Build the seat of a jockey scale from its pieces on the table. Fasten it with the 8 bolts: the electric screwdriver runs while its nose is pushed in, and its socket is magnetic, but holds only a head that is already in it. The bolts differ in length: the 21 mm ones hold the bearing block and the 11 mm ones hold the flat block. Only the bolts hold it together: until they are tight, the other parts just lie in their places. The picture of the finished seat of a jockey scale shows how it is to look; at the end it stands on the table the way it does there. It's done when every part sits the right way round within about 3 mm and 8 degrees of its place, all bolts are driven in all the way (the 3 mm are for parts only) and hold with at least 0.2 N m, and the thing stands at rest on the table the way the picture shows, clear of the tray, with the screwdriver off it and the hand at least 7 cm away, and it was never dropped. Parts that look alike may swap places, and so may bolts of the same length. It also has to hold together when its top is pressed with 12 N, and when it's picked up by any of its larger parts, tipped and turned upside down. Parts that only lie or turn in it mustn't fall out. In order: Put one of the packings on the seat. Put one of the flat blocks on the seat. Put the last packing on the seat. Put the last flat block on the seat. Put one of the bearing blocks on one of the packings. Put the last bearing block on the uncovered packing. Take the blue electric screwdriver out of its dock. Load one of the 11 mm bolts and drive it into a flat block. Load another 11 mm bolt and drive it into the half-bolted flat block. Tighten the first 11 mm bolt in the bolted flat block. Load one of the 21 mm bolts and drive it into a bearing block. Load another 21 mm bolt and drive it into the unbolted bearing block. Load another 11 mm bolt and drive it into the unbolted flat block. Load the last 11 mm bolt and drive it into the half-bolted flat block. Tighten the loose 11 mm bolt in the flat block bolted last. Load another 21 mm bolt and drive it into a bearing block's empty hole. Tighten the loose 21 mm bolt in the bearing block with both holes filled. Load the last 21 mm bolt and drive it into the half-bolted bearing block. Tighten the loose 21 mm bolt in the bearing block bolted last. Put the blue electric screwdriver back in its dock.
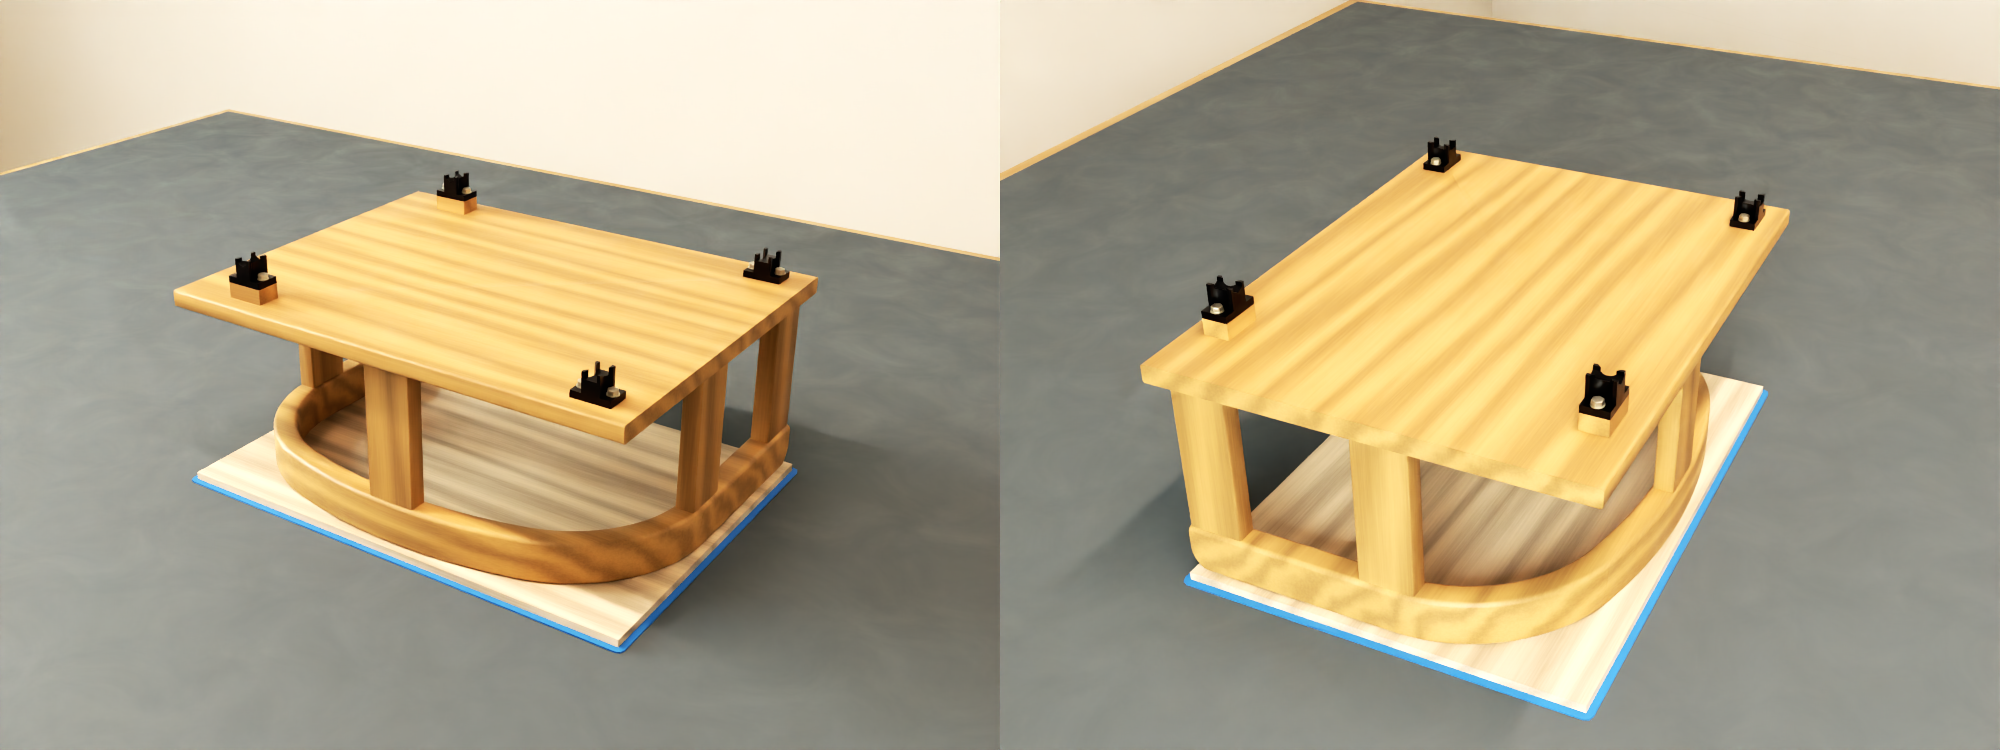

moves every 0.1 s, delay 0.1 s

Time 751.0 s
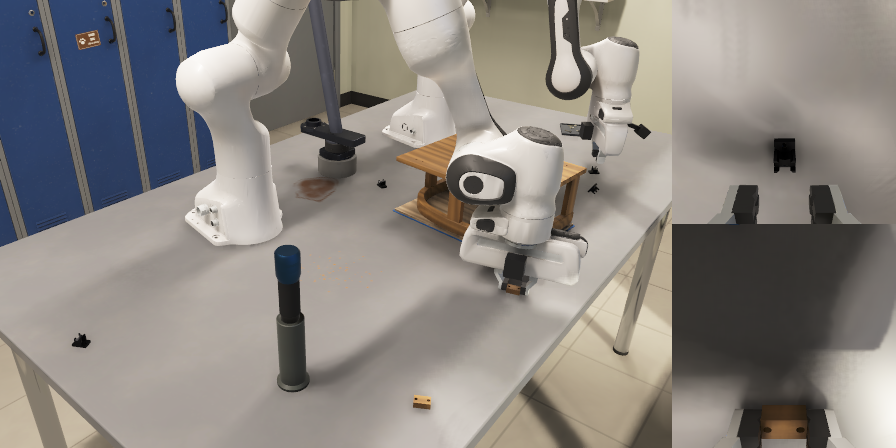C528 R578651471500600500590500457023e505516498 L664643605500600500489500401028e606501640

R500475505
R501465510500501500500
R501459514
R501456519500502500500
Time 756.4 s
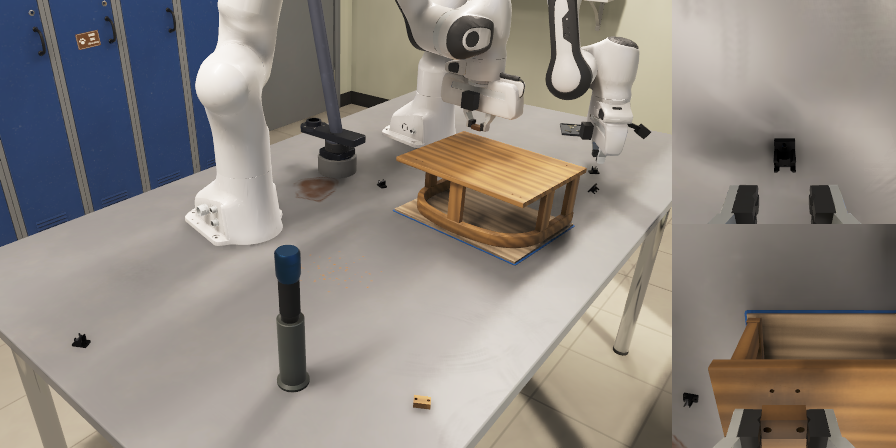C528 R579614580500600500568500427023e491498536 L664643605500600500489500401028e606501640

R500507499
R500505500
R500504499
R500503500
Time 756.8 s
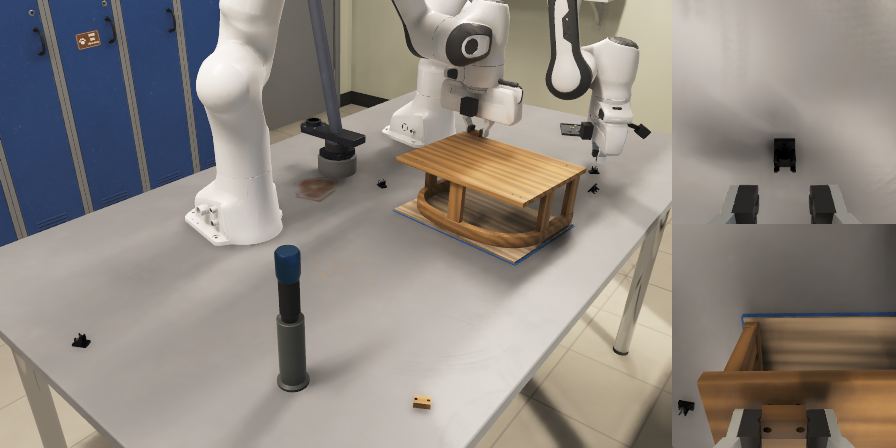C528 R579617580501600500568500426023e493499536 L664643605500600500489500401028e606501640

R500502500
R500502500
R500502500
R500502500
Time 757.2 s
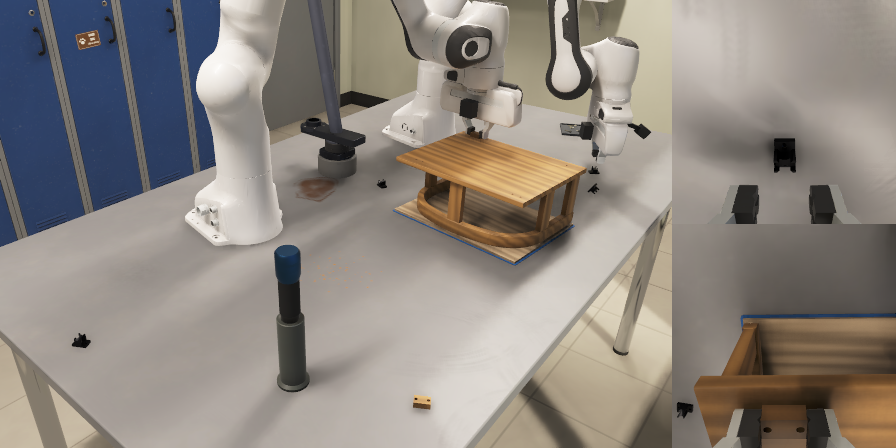C528 R579618580501600500568500426023e493499536 L664643605500600500489500401028e606501640

R500502500
R500501500
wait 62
R500501500500500500515
R500501500500500500510
hold
hold
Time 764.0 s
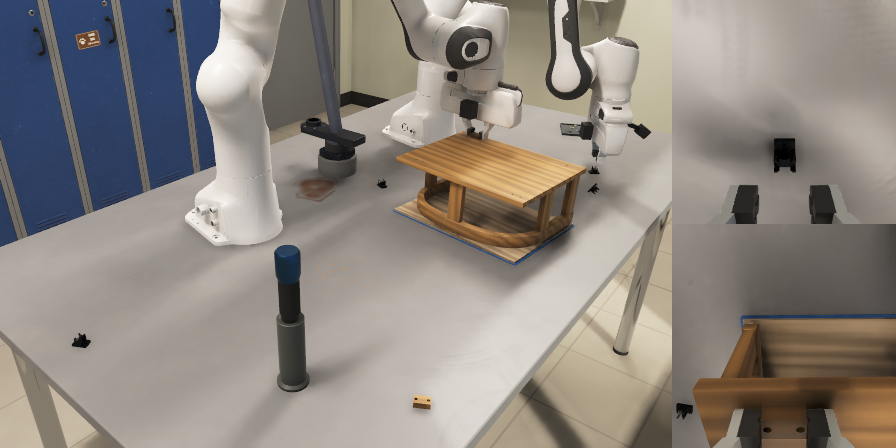C528 R579619580501600500568500427024e494499536 L664643605500600500489500401028e606501640

hold
hold
R500499500 L500501500
R500498500 L499505500
R500496500 L499509500500499500500
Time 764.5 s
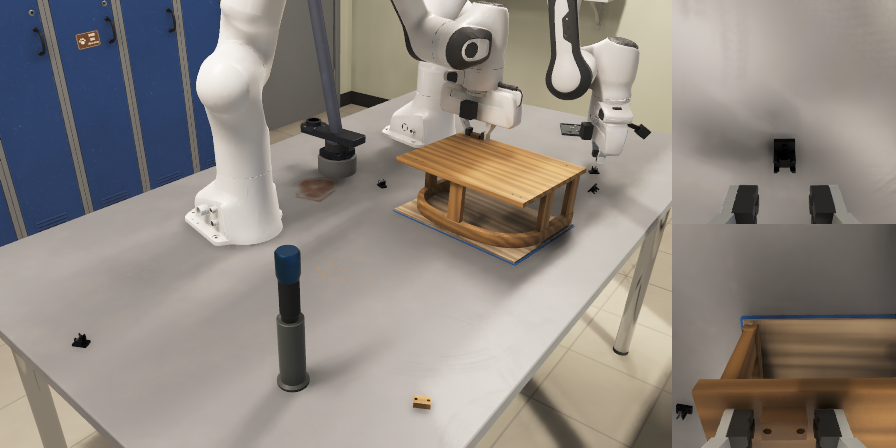C528 R579619580501600500568500427033e494499536 L664643605500600500489500401028e606502640

R500493500 L499514500
R500488499 L499516500
R499484497 L499515500
R498482492500501501500 L500511500
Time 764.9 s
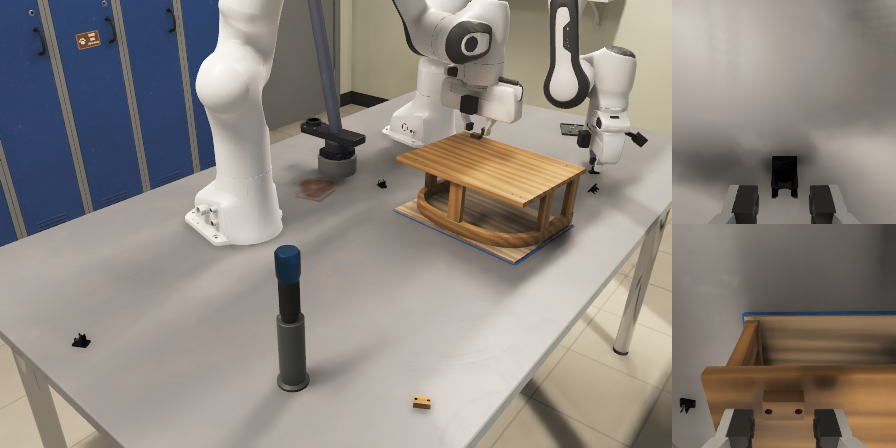C528 R579615579501600500568500426033e492498536 L663649605500600500490500400028e609505638

R495484483500503502500 L500507500
R493487471500504503500 L500504500
R490492461500506503500
R488497455500507503500 L500501501500500500472
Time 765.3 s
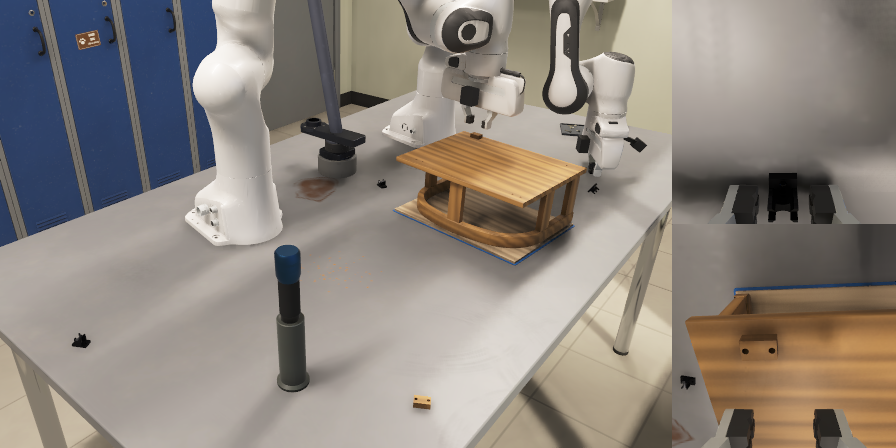C528 R577609570499600500565501424033e485495535 L663652604500600500490500400028e612507636

R486501452500507504500
R487502451500507504500
R487502451500507504500
R486502451500507504500
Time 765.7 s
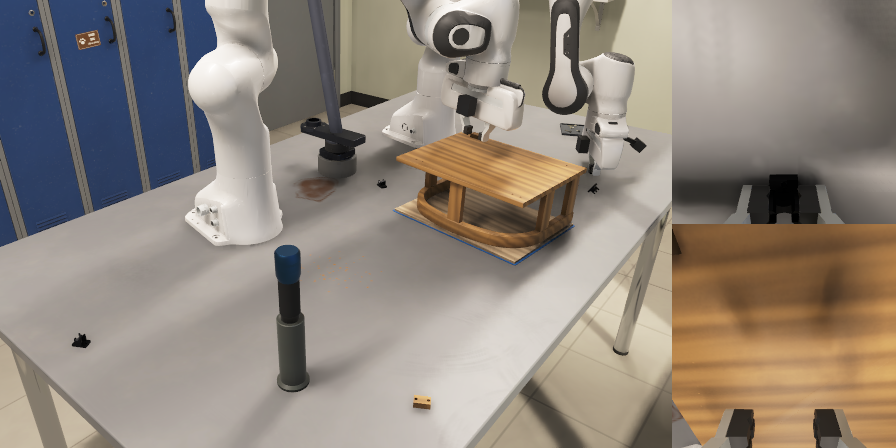C528 R571609550494600501556505417033e478492532 L663652605500600500490500401014e612507636

R487502451499508504500
R488502452499508504495
R487503452499507504500
R486504452499507504500
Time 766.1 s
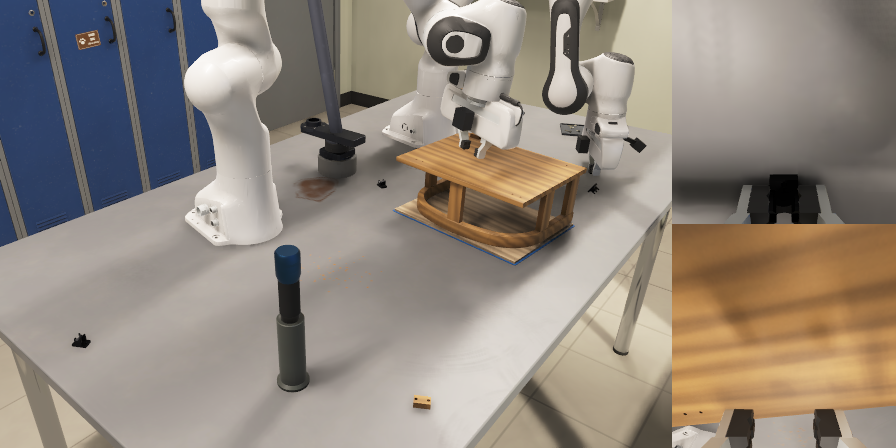C528 R566610530488599502546507412033e475491529 L663652605500600500490500401014e612507636

R487505452499507504505
R487507452499507504500
R487510452499507504500
R487511452499507503500
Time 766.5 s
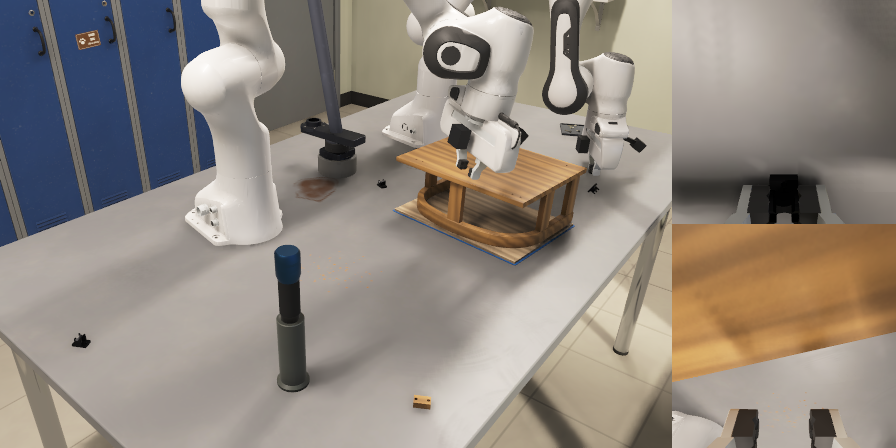C528 R560612510483599503537509407028e474491526 L663652605500600500490500401014e612507636

R487512452499507503500
R488512453499507503500
R489513453499507504500
R489513453498507504500
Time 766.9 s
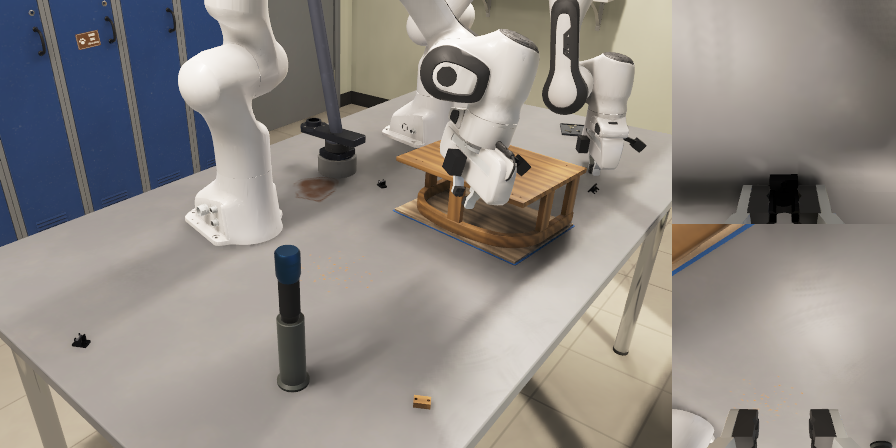C528 R554618490479598504527510404028e477492519 L663652605500600500490500401014e612507636

R487512453498506504500
R487512454498506503500
R487513453498507503500
R487514453498507504500
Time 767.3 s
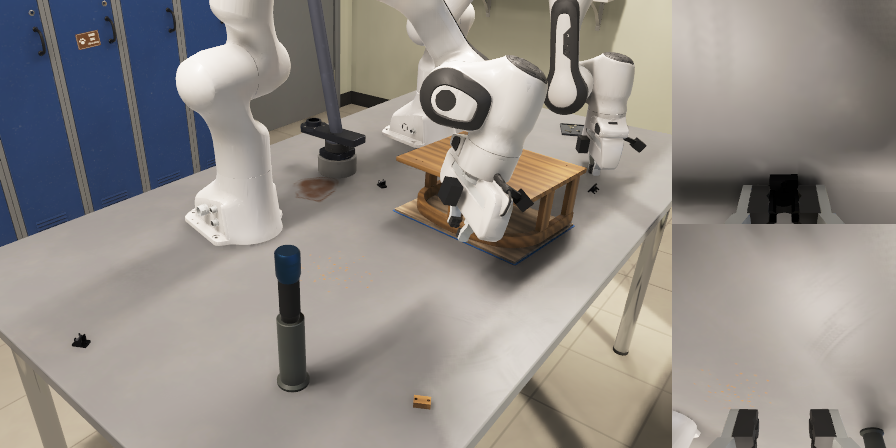C528 R549623470474596504517509402028e482495512 L663652605500600500490500401014e612507636

R487513453498507504500
R488513453498507504500
R488513453498506503500e514515482
R488514453498506503500
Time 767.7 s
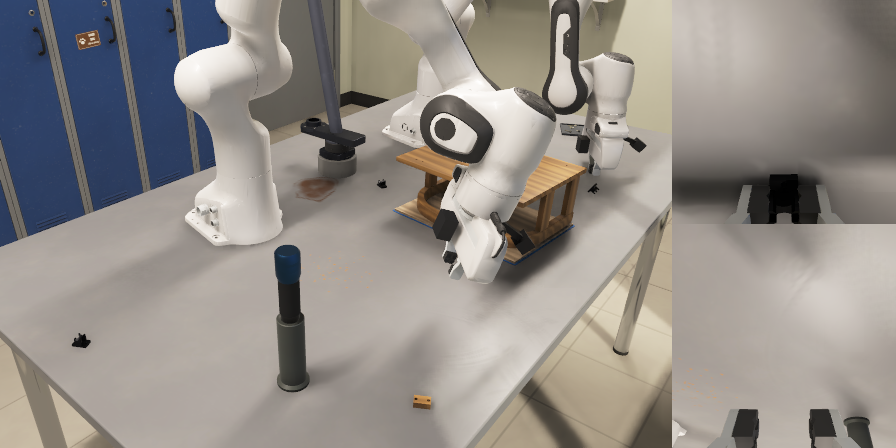C528 R544628450469595505506508400028e487501503 L663652605500600500490500401014e612507636

R488513453498506504500
R487513453497507504500
R487513453497507504500
R487514453497506503500
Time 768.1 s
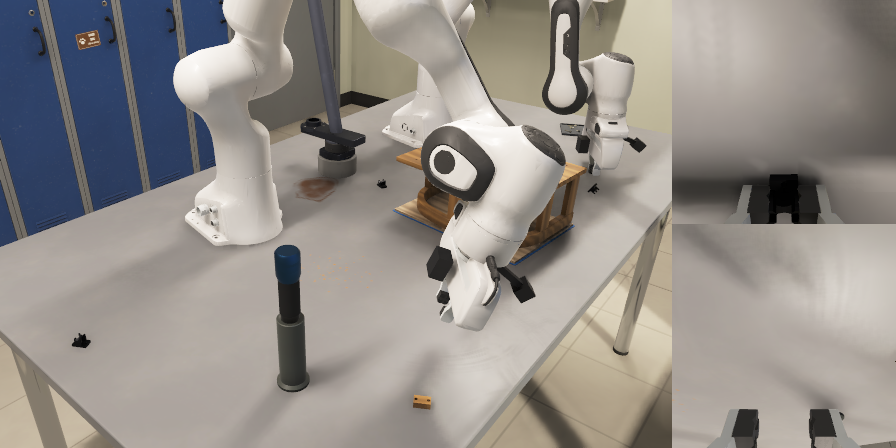C528 R538634430464593506496505400028e493508494 L663652605500600500490500401014e612507636

R488513453498506503500
R489512455498506503500
R490510461497505503500
R491509469497504503500
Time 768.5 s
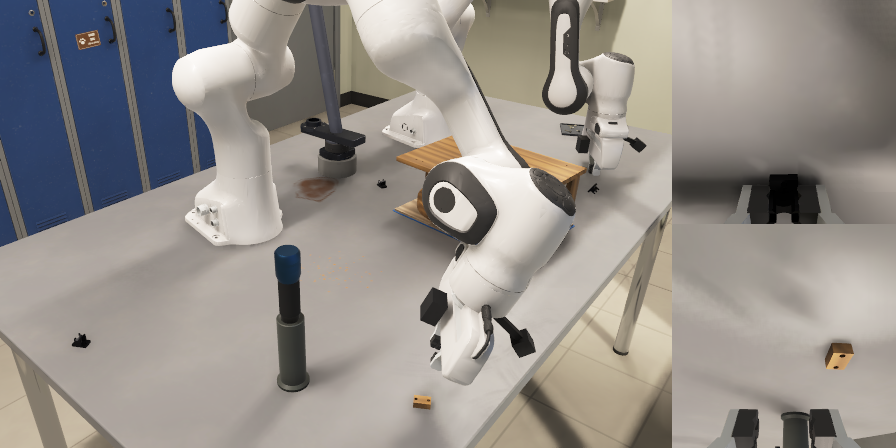C528 R533639410460592508487502401028e496518485 L663652605500600500490500401014e612507636

R494506479498503502500
R497504489
R499501495
R500500499
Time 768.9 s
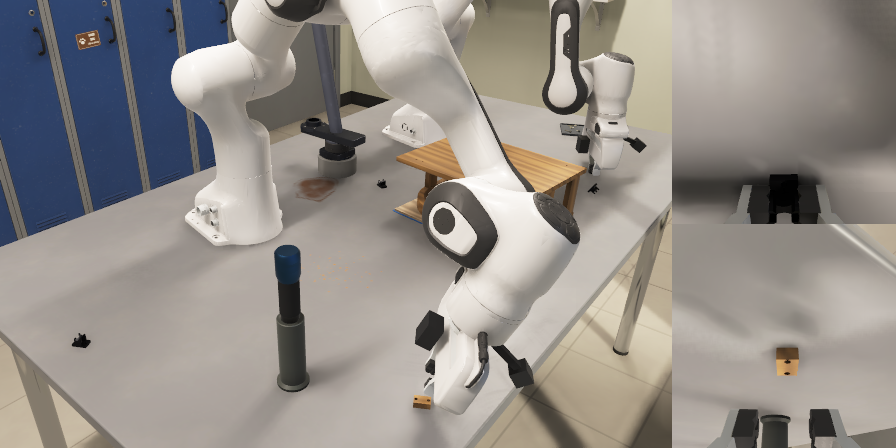C528 R530642403458591507483500401028e498524480 L663652605500600500490500401014e612507636

hold
hold
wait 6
L500497499
L500494499500499500500
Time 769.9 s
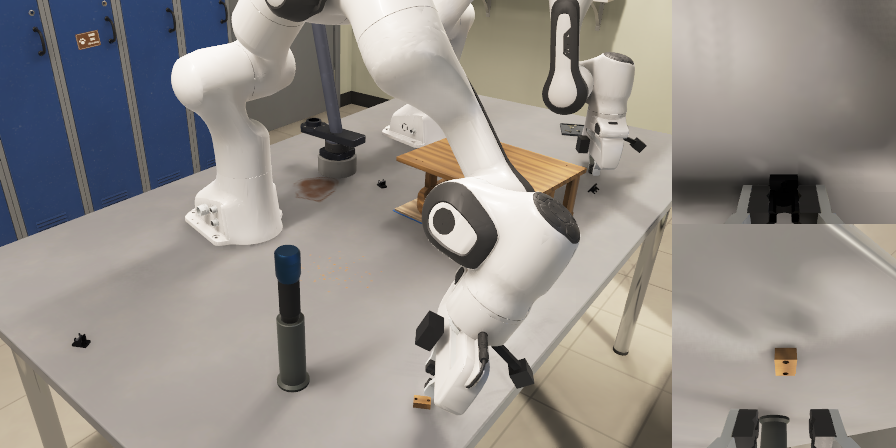C528 R530642403458591507483500401028e498524480 L663652605500600500490500400014e612507636

L497488495500497500500
L492483490500493500500
L486478482500488500500
L481477476500484500500
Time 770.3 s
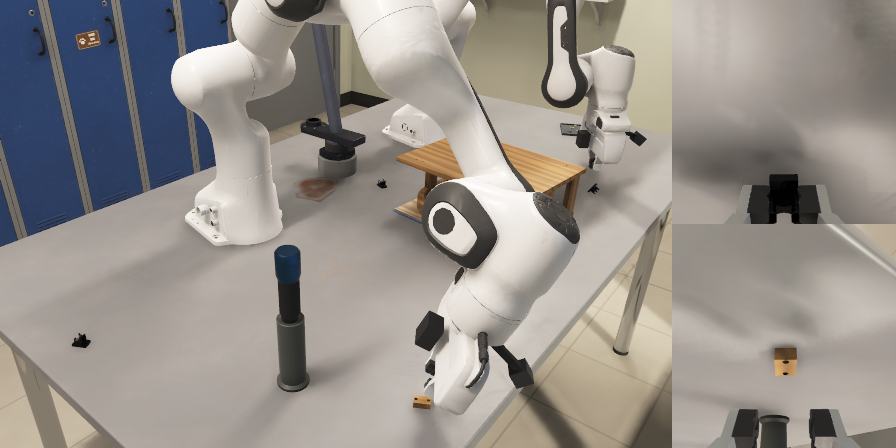C528 R530642403459591507483500401028e498524480 L661646602500600500498500400014e608504637

L476477469500481500500
L474478466500478500500
L472478464500477501500
L472478464500477501500
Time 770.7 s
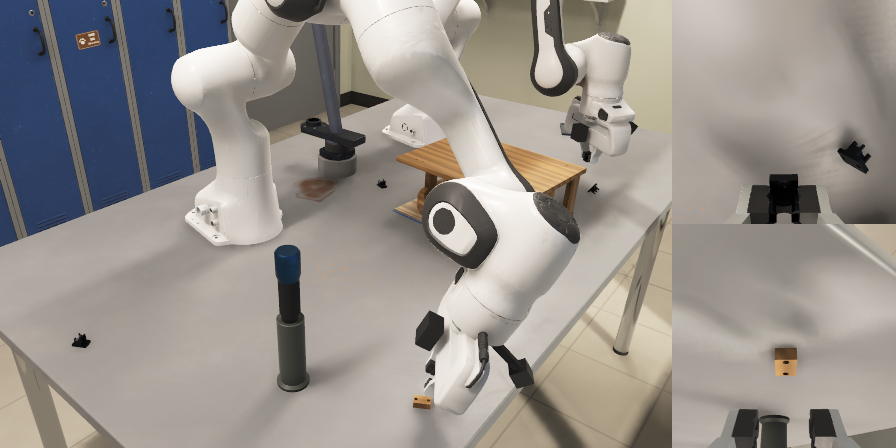C528 R530642403459591507483500401028e498524480 L651637589500600500528500404014e597499637

L473478464500478500500
L473478465500478500500
L473477464500477500500
L472477464500477500500
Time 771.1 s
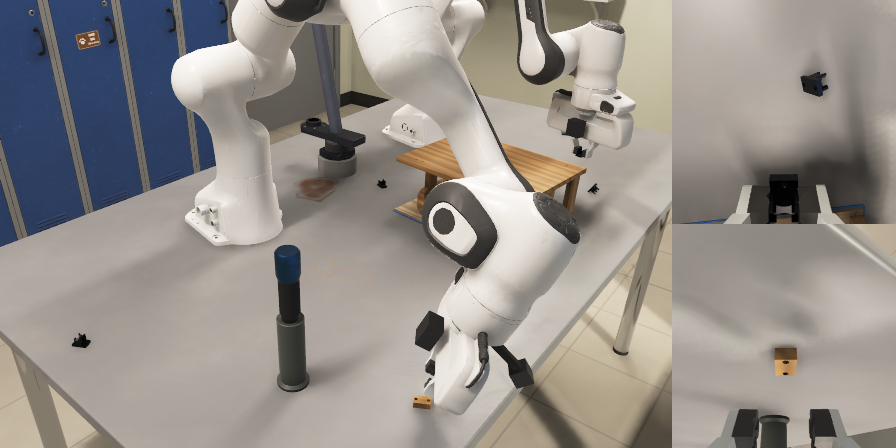C528 R530642403459591507483500401028e498524480 L639628574500600500559500419014e588495638

L473477464500477500500
L472478465499477501500
L472478464499477501500
L472479464500477500500
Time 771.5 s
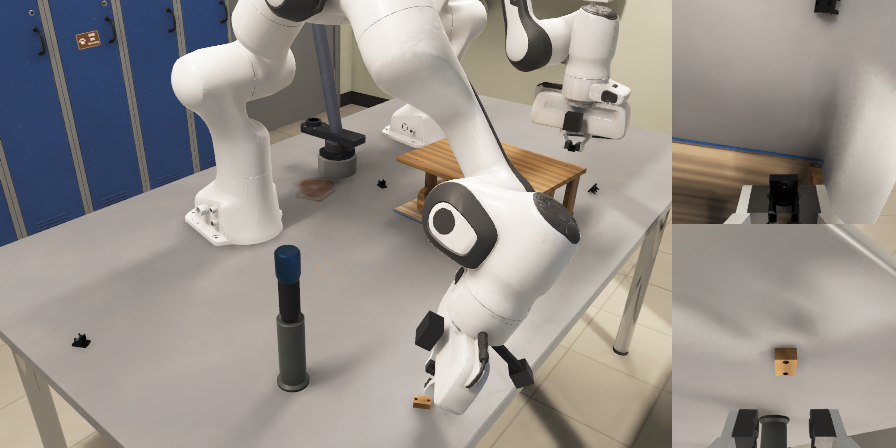C528 R530642403458591507483500401028e498524480 L627618559500600500583500444014e583494638

L472483464500476500500
L471487463500476500500
L470492462500476500500e491506483
L470495461500476500500
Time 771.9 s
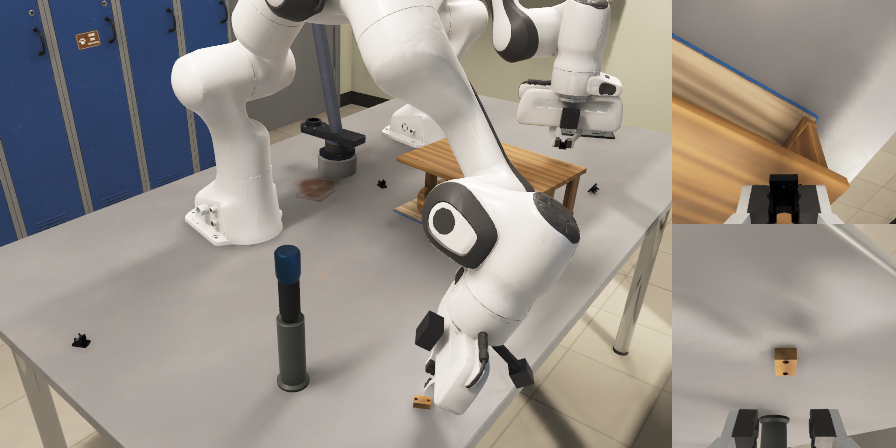C528 R530642403459591507483500401028e498524480 L615611544500600500597500477014e579494636

L470499461499475500500
L470500461499474500500
L469501461500474500500
L470501461500475500500
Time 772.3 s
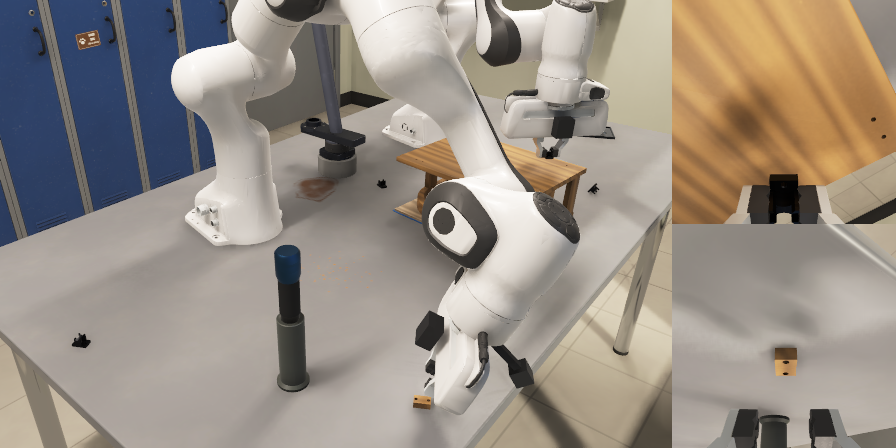C528 R530642403459591507483500401028e498524480 L602611527500600500599500515014e576498627

L470502461499475500500
L470502461499475500500
L471503464499477500500
L475503469499480500500
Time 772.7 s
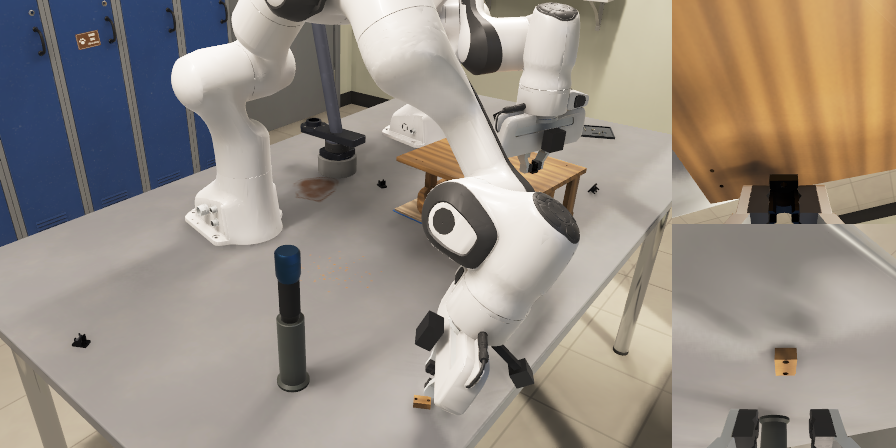C528 R530642403459591507483500401028e498524480 L590612511500600500586500551014e572505617

L482503477499485500500
L489502485500490500500
L494501493500495500500
L498500497
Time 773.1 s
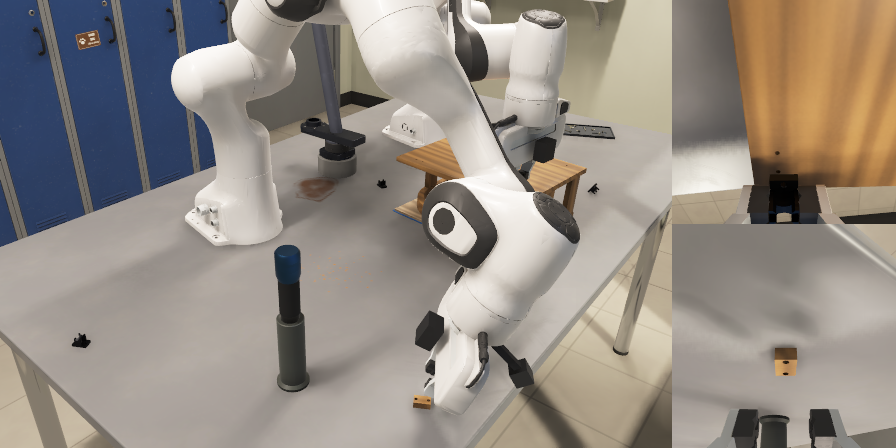C528 R530642403459591507483500401028e498524480 L582613502501600500574499567014e568510610

hold
hold
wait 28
L501502500
L501505500
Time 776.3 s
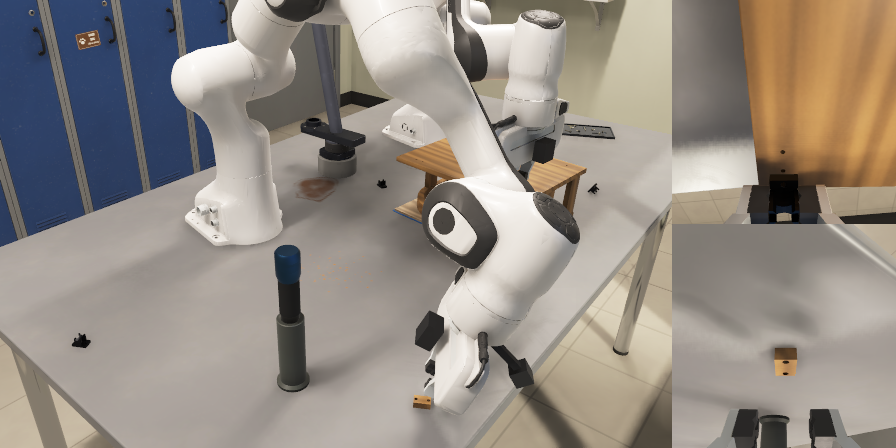C528 R530642403459591507483500401028e498524480 L582613502501600500574500567014e568511609

L501508499
L500510498
L500509499
L500507500
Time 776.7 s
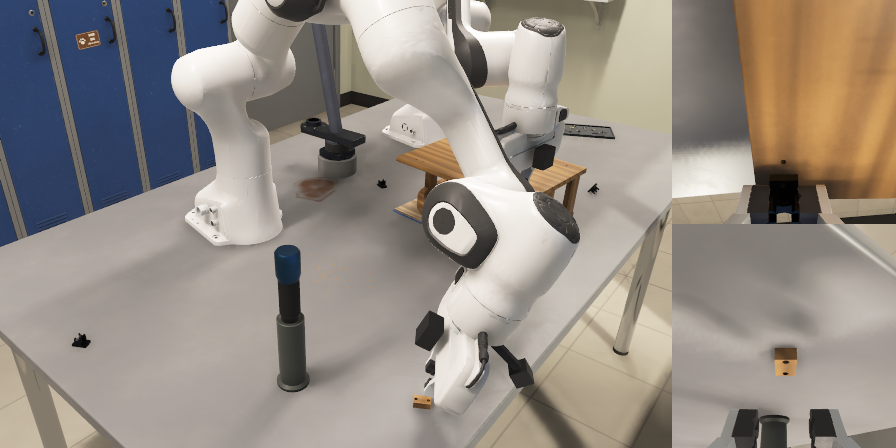C528 R530642403459591507483500401028e498524480 L583616502501600500574499567014e568512608

L500504500
L500503500
L500502500
L500502500
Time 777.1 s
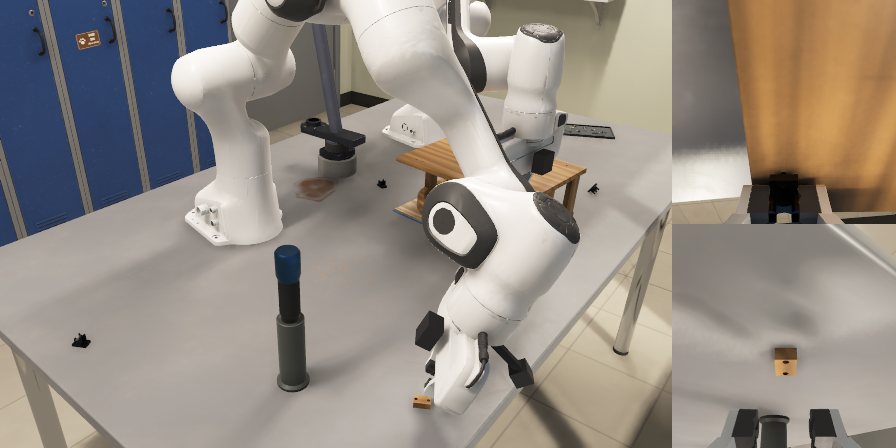C528 R530642403459591507483500401028e498524480 L583618502501600500574500567014e568513607

L500503500
hold
L500501500
L500501499
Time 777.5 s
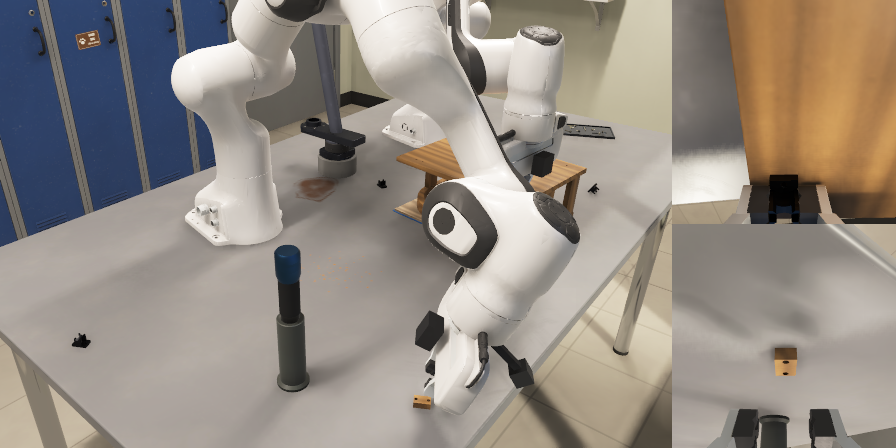C528 R530642403459591507483500401028e498524480 L583619501501600500574500567014e568513607

hold
L500501500
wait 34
L500501500500500500515
L500501500500500500509
hold
hold
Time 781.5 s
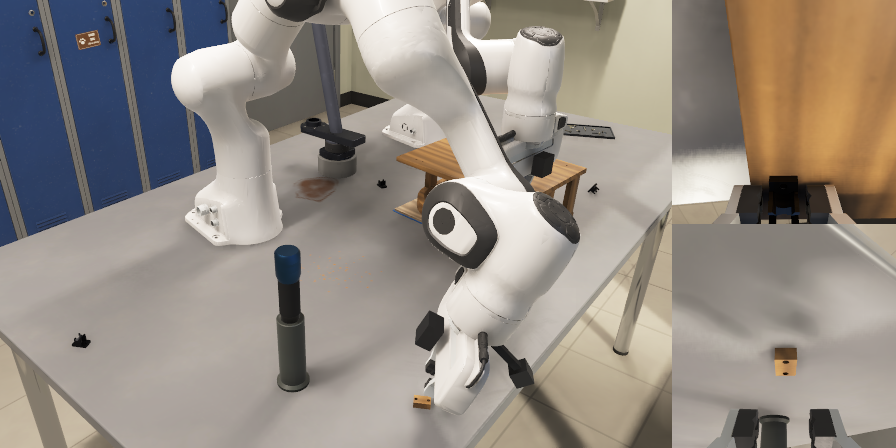C528 R530642403459591507483500401028e498524480 L583619502500600500574500567028e568514607

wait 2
R500501500
R499504499 L500498500
R498508499 L500496500
R496513500 L500493500
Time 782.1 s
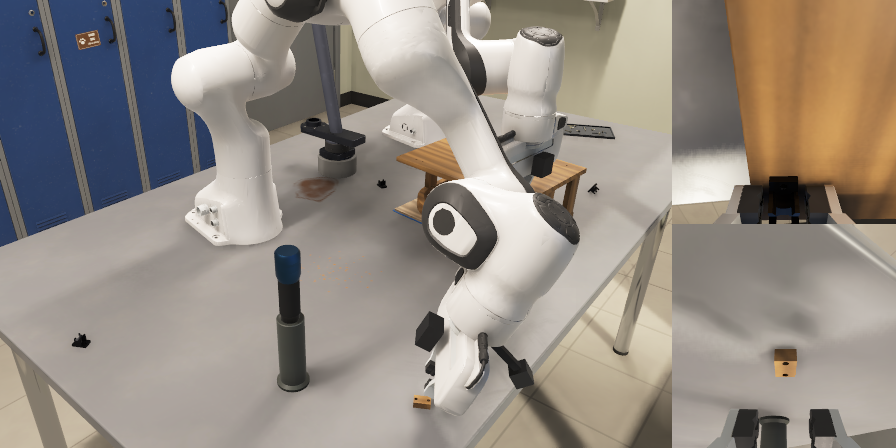C528 R530642403459591507483500401028e498524480 L583619501500600500574500567023e568514607

R495516501 L500489500
R494516501 L502484502
R495513501 L505481505501500501500e499492508
R497508500 L512481512503499503500
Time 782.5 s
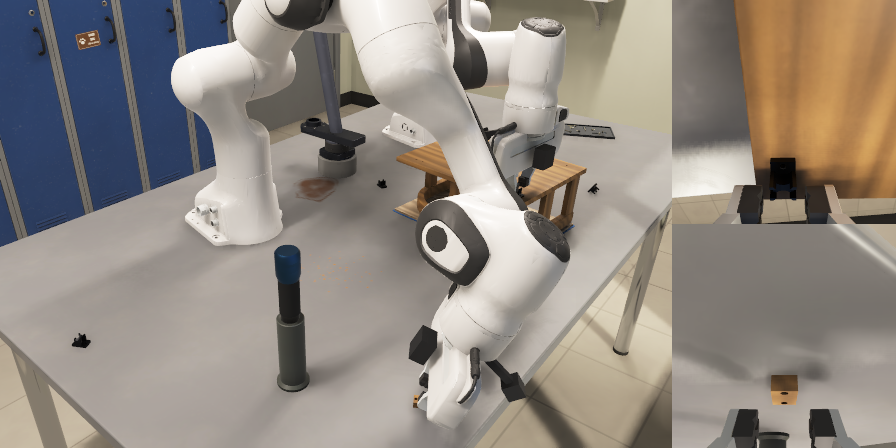C528 R528648403458591507483500401028e499527478 L583615502501600500574500567023e568512609

R498504500 L520483518504499505500
L529488525506499506500
R499501500500500500472 L534495531507499507504
R500500500 L536500533508498508500
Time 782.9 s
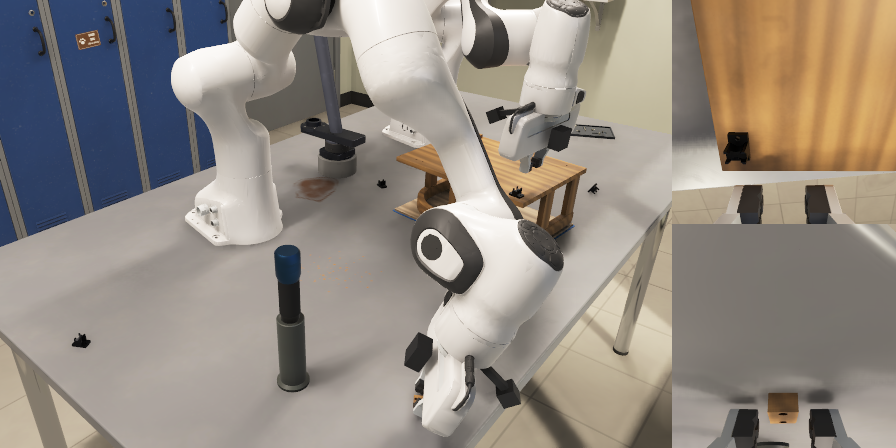C528 R527651403458591507483500401028e499528478 L591608509495600505573500568023e571507613

L538503534508498509500
L538504534508498509500
L539504535508498508500
L537504535508499508500
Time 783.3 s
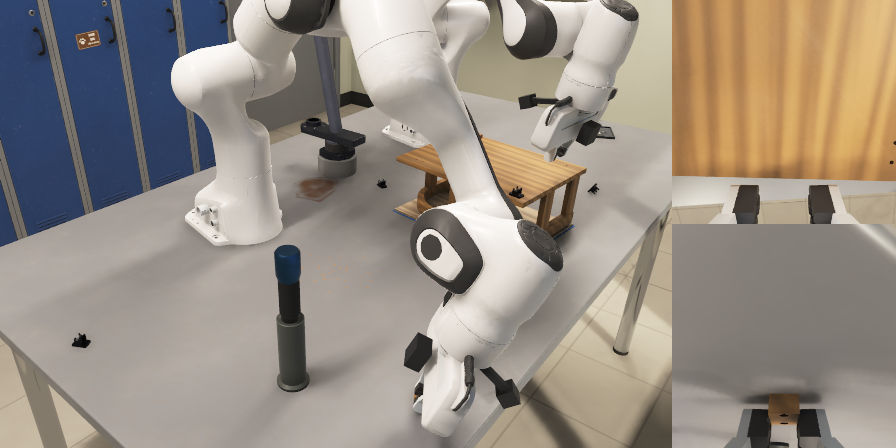C528 R527651403458591507483500401014e499528478 L606608523483597516572502570027e578505617

L537504534508499508500
L537506534508499508500
L537508534508498508500
L536511533508498508500
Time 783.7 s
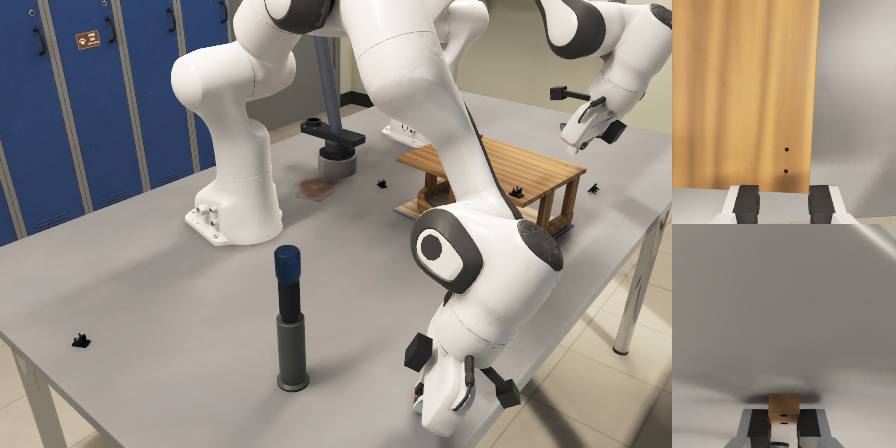C528 R527651403458591507483500401014e499528478 L622610537472592526570502571027e585506617

L534516531508499507500e516514490
L532523530508499507500
L531528529507499506500
L531532528507499506500
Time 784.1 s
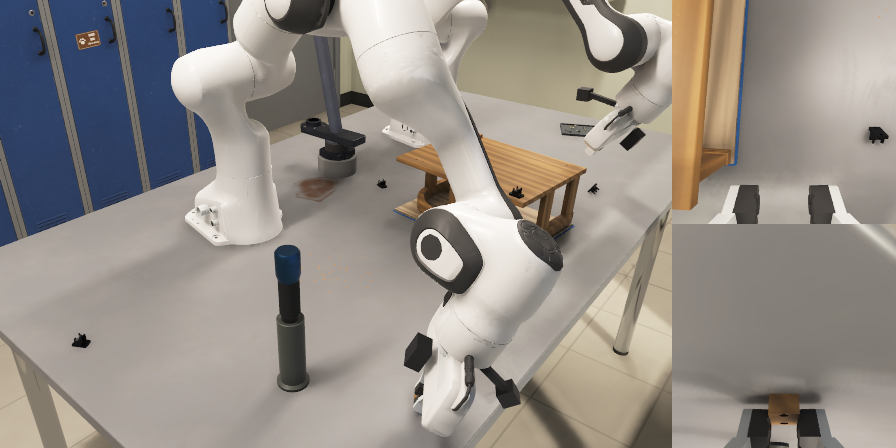C528 R527651403459591507483500401014e499528478 L636617550461585535569502572027e593512614

L528532525506499506500
L528534525506499506500
L528533524506499505500
L524531521505499504500
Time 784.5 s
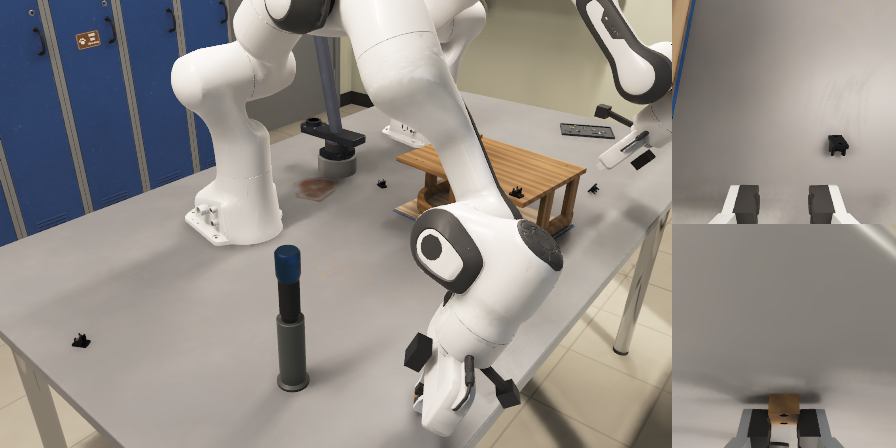C528 R527651403458591507483500401014e499528478 L649630562453578542568501574027e602522609

L519525517504499504500
L513517512503500503500
L508510508
L504504503
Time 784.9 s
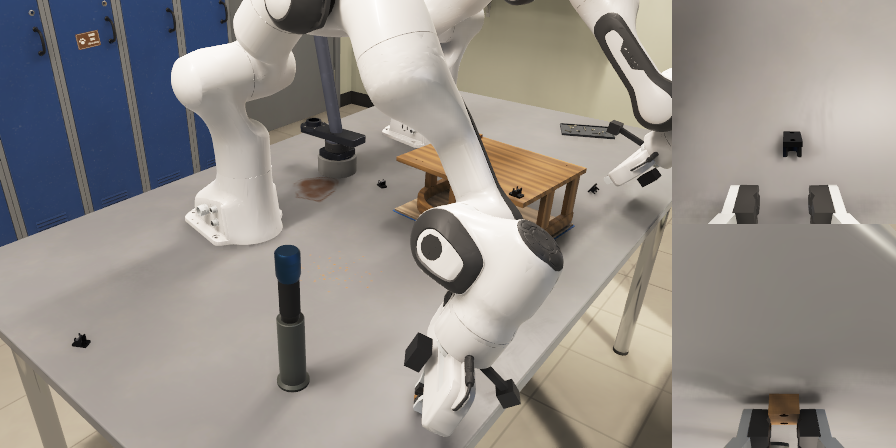C528 R527651403458591507483500401014e499528478 L657641569448572546567500574027e610533607

hold
hold
hold
hold
hold
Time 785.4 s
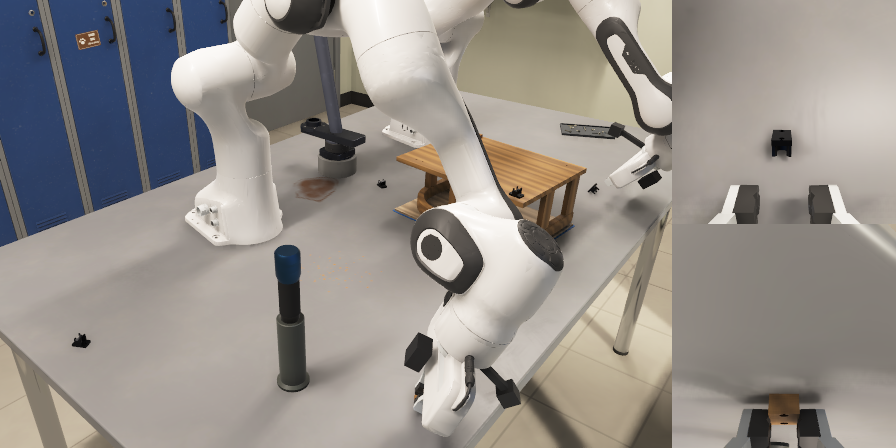C528 R527651403458591507483500401014e499528478 L658642570449572546567500574027e611533607

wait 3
R500497501
R500493502
R501487508500501500500
R502483517500502500500
R504482528500504500500
